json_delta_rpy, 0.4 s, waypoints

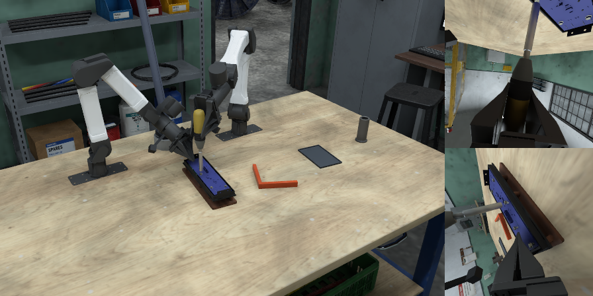R 244 -26 63, 72 42 -55, -41 -38 -83, 0. L 321 -44 196, 45 -83 -32, 89 46 5, 36. Camera 1456 -687 853, -74 48 -48, 54 84 0

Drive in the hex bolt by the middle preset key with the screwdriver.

{"right": {"position": {"x": 0.0, "y": 0.0, "z": 0.5}}, "left": {"position": {"x": -0.7, "y": -0.7, "z": -4.4}, "grip": 0.35}}
